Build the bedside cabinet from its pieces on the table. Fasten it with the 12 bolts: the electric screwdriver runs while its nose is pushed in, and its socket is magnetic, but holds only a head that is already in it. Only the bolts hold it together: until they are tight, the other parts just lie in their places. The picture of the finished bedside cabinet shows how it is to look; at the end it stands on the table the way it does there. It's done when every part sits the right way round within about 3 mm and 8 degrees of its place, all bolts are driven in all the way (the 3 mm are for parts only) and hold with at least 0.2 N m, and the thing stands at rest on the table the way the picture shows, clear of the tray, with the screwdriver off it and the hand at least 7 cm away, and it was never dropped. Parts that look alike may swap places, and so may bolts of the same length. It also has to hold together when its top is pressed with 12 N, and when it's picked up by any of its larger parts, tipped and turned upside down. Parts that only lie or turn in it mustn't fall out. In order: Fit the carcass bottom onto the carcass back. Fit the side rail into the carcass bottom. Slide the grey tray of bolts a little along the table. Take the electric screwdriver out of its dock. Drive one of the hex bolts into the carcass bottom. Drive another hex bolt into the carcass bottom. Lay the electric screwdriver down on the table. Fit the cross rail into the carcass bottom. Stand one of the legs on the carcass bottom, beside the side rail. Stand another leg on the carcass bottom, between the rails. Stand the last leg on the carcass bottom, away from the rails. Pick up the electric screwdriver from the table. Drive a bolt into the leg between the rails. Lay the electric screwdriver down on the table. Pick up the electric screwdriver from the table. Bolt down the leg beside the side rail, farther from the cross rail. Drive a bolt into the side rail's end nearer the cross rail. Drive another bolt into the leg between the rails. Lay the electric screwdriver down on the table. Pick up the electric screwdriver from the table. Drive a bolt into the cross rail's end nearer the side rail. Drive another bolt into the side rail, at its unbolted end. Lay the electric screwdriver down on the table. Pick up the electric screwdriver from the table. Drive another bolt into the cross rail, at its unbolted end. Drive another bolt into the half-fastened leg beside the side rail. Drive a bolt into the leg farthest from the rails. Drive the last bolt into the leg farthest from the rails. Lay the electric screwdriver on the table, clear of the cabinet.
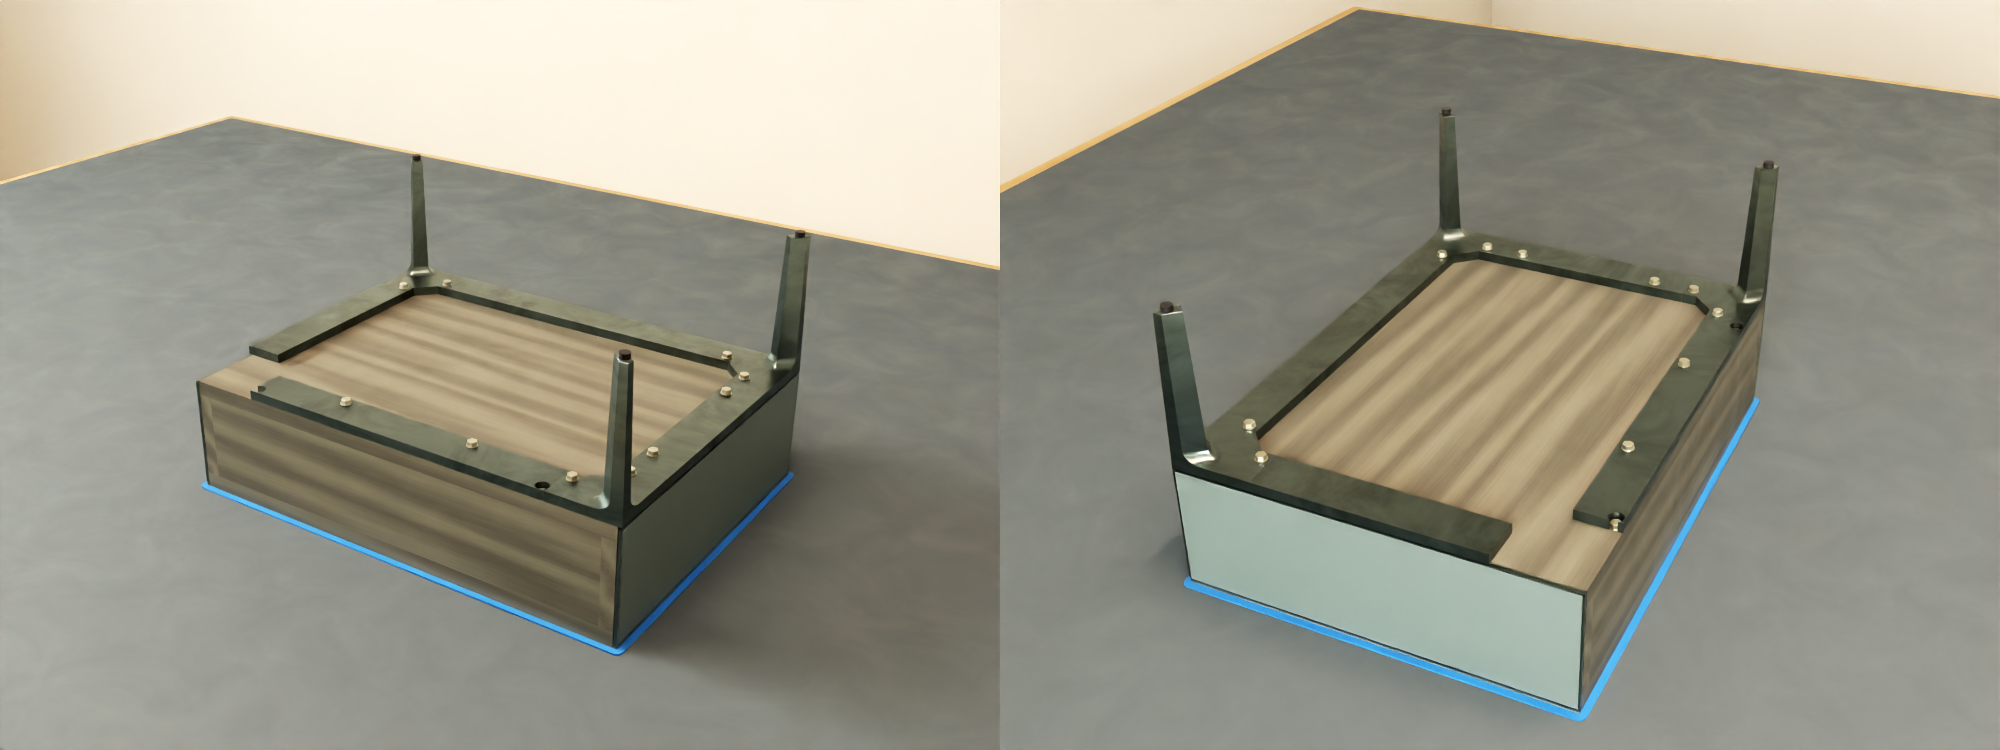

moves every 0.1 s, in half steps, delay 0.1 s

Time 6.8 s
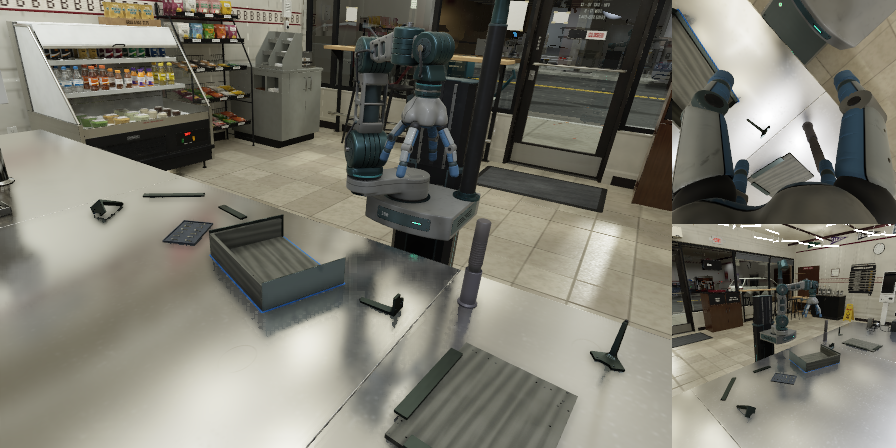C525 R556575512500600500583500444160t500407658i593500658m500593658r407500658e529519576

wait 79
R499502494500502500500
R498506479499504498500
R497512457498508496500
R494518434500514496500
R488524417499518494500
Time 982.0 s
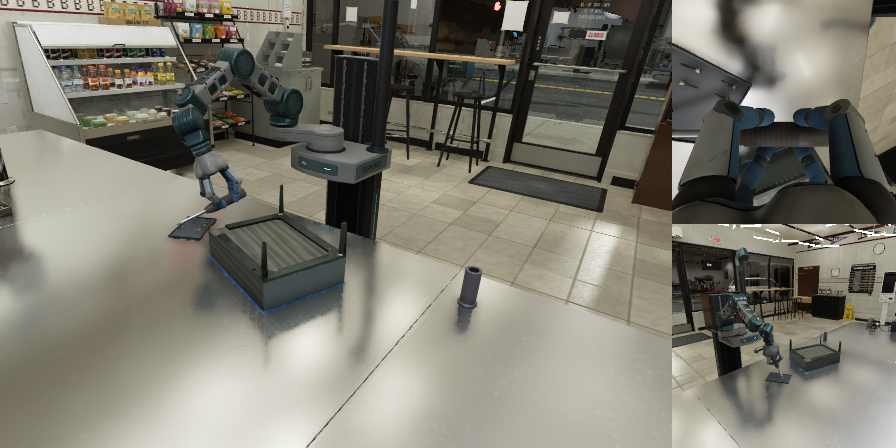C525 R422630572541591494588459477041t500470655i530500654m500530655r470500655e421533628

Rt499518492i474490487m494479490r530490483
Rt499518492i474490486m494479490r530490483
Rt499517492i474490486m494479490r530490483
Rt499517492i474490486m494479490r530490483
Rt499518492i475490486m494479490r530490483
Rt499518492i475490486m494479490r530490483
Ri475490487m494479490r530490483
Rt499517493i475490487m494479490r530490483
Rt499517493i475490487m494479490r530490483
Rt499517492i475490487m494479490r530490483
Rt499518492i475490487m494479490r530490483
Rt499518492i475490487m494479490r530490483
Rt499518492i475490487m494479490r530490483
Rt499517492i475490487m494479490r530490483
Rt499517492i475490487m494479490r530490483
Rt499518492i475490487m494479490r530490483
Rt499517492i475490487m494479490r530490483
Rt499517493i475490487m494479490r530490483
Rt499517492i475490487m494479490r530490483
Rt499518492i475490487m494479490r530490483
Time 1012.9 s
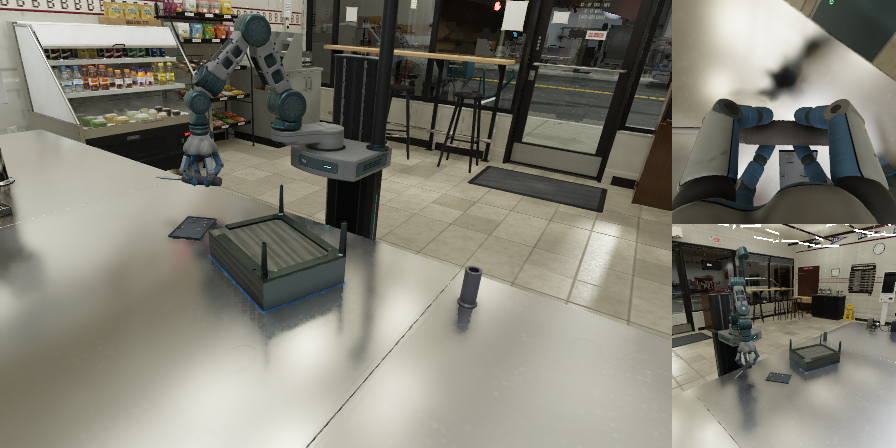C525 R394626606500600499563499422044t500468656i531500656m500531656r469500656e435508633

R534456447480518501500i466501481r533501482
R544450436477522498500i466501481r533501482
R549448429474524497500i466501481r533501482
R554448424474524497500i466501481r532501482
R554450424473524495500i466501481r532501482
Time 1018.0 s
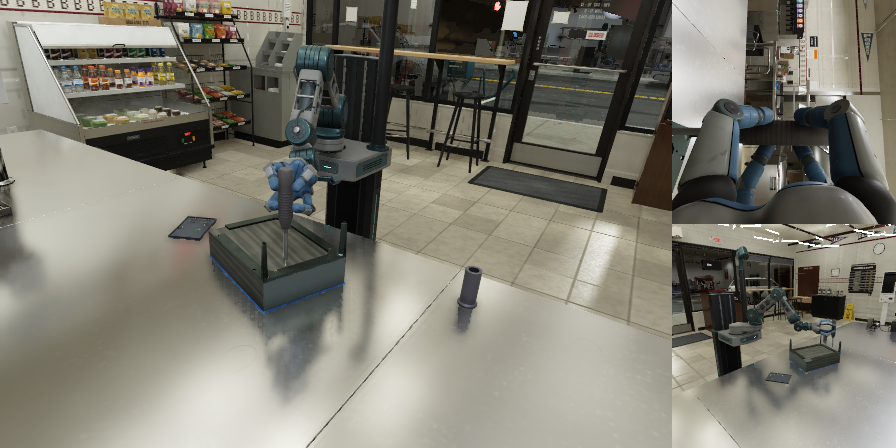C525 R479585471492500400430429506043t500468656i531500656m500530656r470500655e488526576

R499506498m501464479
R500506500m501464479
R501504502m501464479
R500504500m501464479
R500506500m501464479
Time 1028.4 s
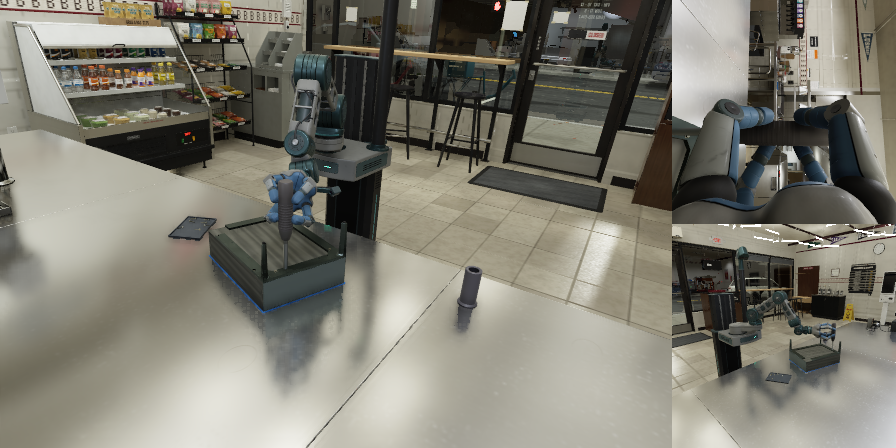C525 R479592470492500400430429506043t500469656i531500655m500530655r470500655e487532572

Ri467501482m502464477r532501482
R500508500i467501482m502464477r532501482
R499502498i467501482m502464477r532501482
R498498501i467501482m502464477r532501482
R498494501i467501482m502464477r532501482
R500488500i467501482m502464478r532501482
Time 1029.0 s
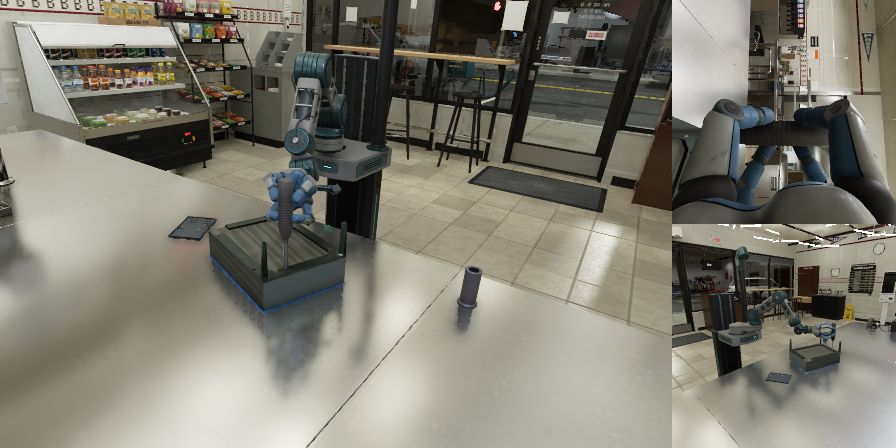C525 R479591470492500400430429506043t500469656i531500655m500530655r470500655e487531573

R500482500i467501482m502464478r532501482
R498476505501500502500i467501482m502464478r532501482
R493478517507498505500i467501482m502464478r532501482
R485478528514494511500i467501482m502464478r532501482
R475480544523488515500i467501482m502464478r532501482
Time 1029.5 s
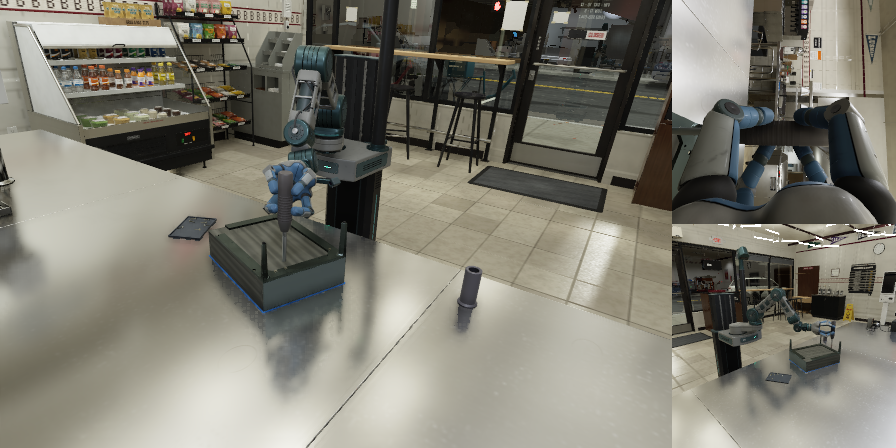C525 R478587473493506400433426500042t500469656i531500655m500530655r470500655e485524578

R466484562531484518500i467501482m502464478r532501482
R460490571538480522500i467501482m502464478r532501482
R455496576541476524500i467501482m502464478r532501482
R453504581541472524500i467501482m502464478r532501482
R453510586541470524500i467501482m502464478r532501482
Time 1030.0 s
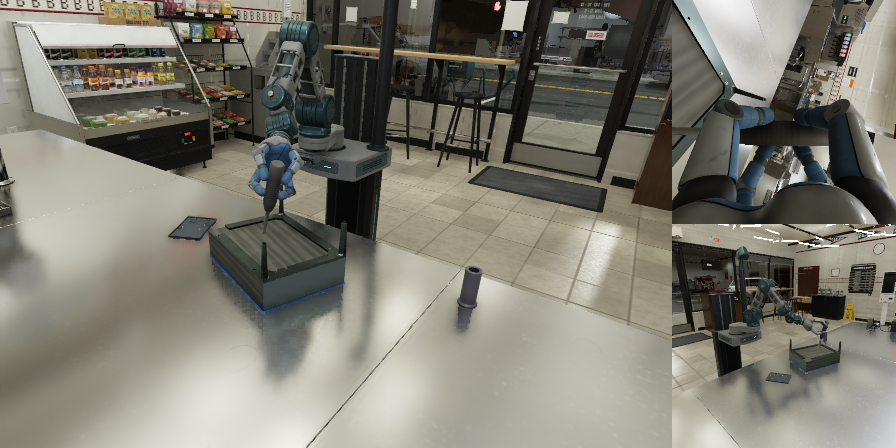C525 R468586492507539408451421463042t500469656i531500655m500530655r470500655e473509599

R454518588540468522500i467501482m502464478r532501482
R456524591539466521500i467501482m502464478r532501482
R455528589539464521500i467501482m502464478r532501482
R457528584538462519500i467501483m502464478r532501482
R459532579537462515500i467501483m502464478r532501482
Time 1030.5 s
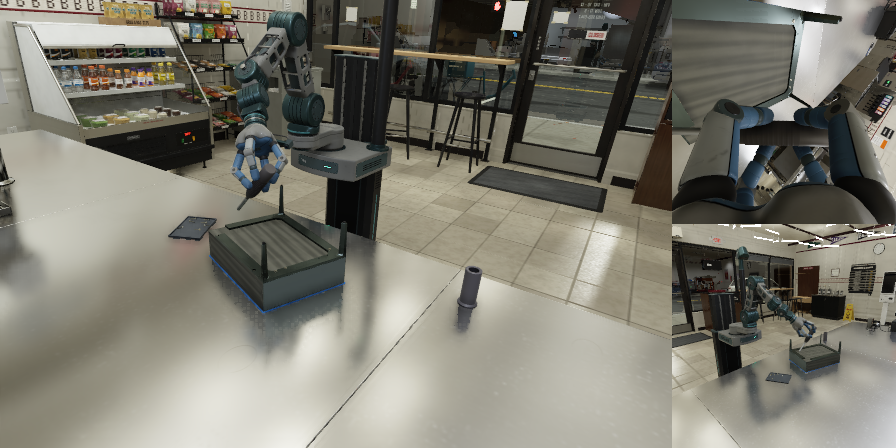C525 R458593514520568429480432429042t500469656i531500655m500530655r470500655e465505611

R456538578536462514500i467501483m502464478r532501482
R457544579535460512500i467501482m502464478r532501482
R460550582534460510500i467501482m502464478r532501482
R463556579533462508500i467501482m502464478r532501482
R463558574532462506500i467501482m502464478r532501482
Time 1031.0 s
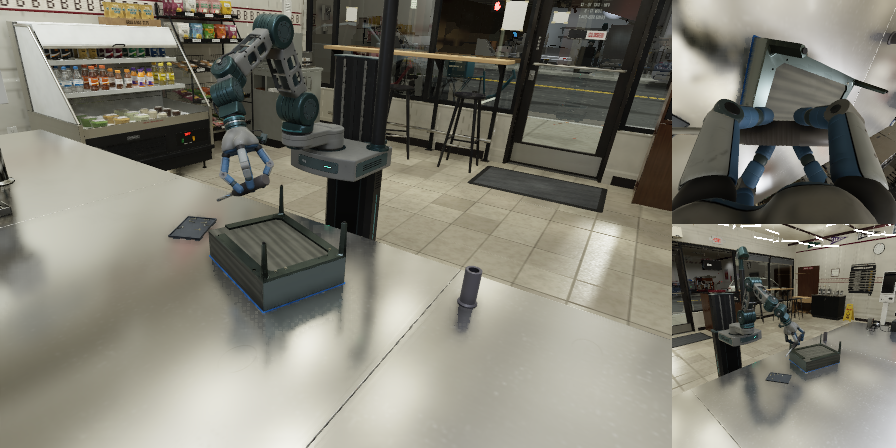C525 R447607538531589467518460410042t500469656i531500655m500530655r470500655e452508611

R461562571530462503500i467501482m502464478r532501482
R462566568528464502500i467501482m502464478r532501482
R465568560525468501500i467501482m502464478r532501482
R469566551522472500500i468501482m502464478r532501482
R475558539518476500500i468501482m502464478r532501482
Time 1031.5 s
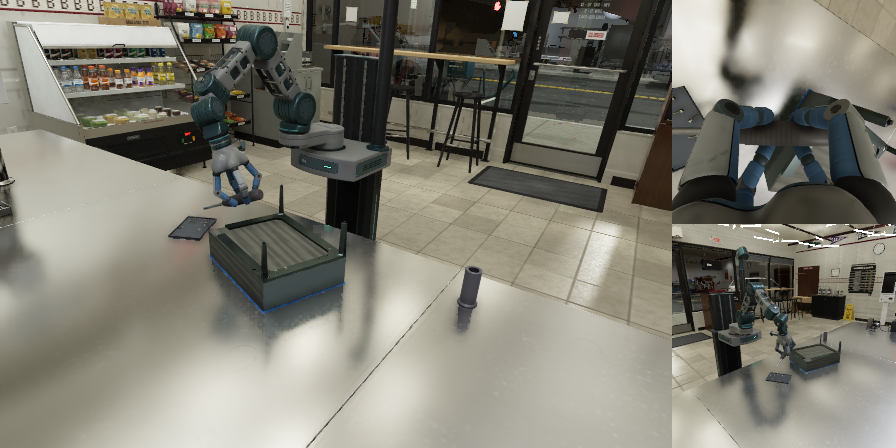C525 R438624556536593499546482413042t500469656i531500655m500530655r470500655e441518604

R481548529513484500500i468501483m502464478r532501482
R489532519509490500500i468501483m502464478r532501482
R495518512i468501483m502464478r532501482
Ri468501483m502464478r532501482
R501500502i468501483m502464478r532501482
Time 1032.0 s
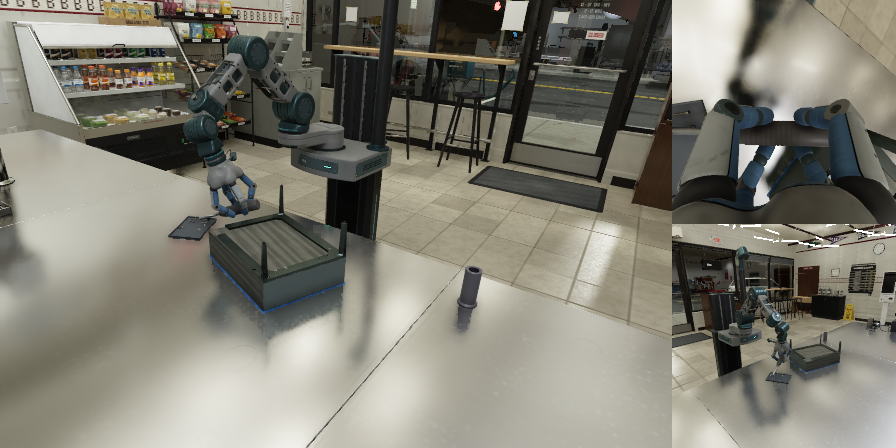C525 R435632561537593509554487417042t500469656i531500655m500530655r470500655e437523600

R500498500501500502500i468501483m502464478r533501482
Ri468501483m502464478r533501482
Ri468501483m502464478r533501482
Ri468501483m502464478r532501482
Ri468501483m502464478r533501482
Ri468501483m502464478r533501482
Ri468501483m502464478r533501482
Ri468501483m502464478r533501482
Ri468501483m502464478r533501482
Ri468501483m502465478r533501482
Ri468501483m502465478r533501482
Ri468501483m502465479r533501482
Ri468501483m502465479r533501482
Ri468501483m502465479r533501482
R498498501i468501483m502465479r533501482
R472494507i468501483m502465479r533501482
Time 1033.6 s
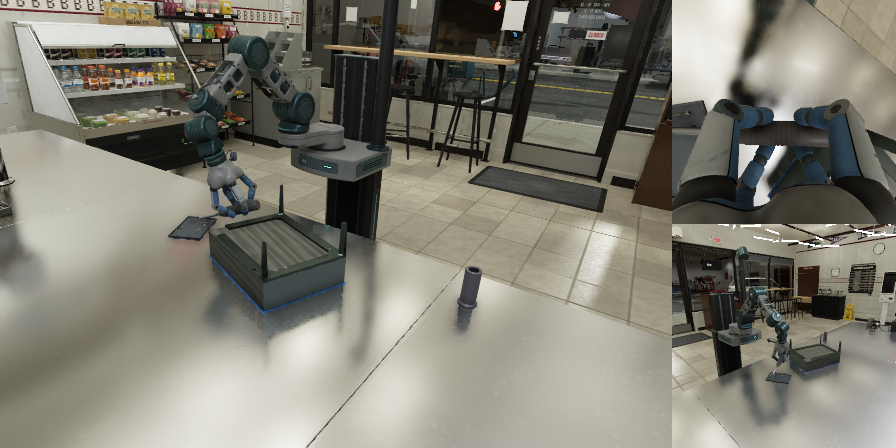C525 R435632561536593509554488417042t500469656i531500655m500530655r470500655e437523600

R445492514i468501483m502465479r533501482
R453500512i468501483m502465479r533501482
R482508504i468501483m502465479r533501482
R502508499i468501483m502465479r533501482
Ri468501483m502465479r533501482
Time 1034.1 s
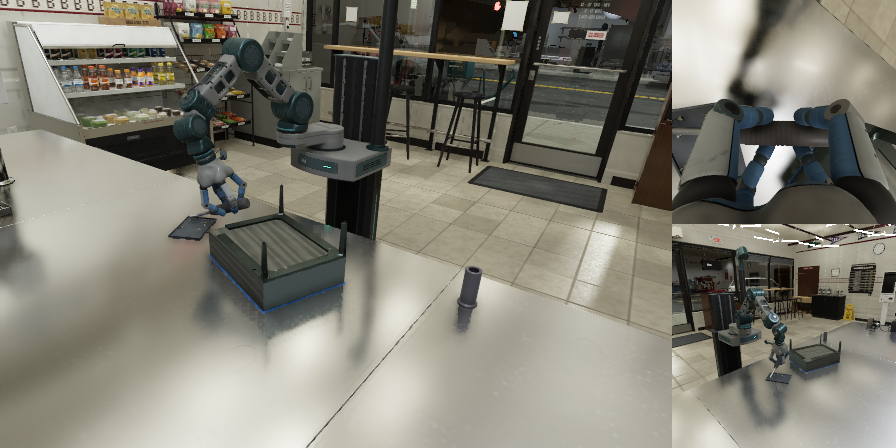C525 R427633563536593509554487417042t500469656i531500655m500530655r470500655e433525602

Ri468501483m502465479r533501482
Ri468501483m502465479r533501482
Ri468501483m502465479r533501482
Ri468501483m502465479
Ri468501483m502465479
Ri468501483m502465479
Ri468501483m502465479
Ri468501483m502465479
R500504500i468501483m502465479
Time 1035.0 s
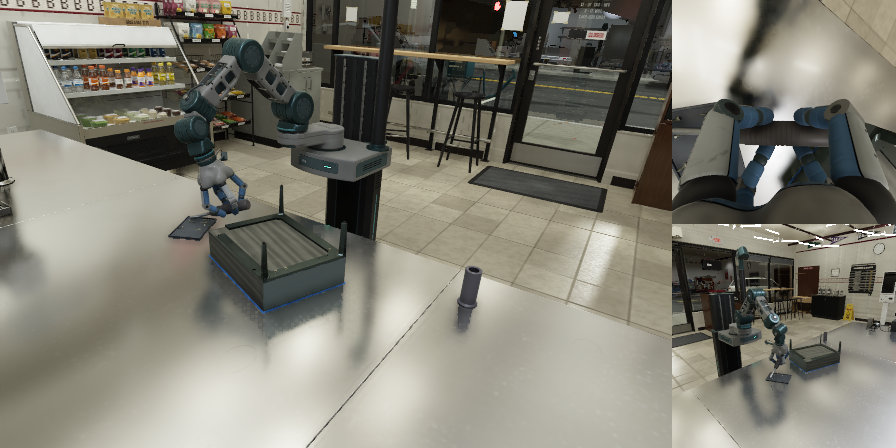C525 R427633563536593509554488417042t500469656i531500655m500530655r470500655e433525602

R501514502i468501483m502465479
R501512502m502465479
Rm502465479
Rm502465479
R500500500m502465479
